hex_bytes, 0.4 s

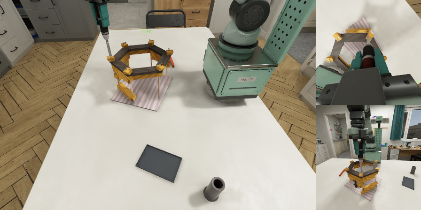R -215 225 666, 0 100 0, -78 0 63, 30. Camera 584, -1 72 70, 100 1 0

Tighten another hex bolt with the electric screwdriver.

7958727D87E9811899FFF
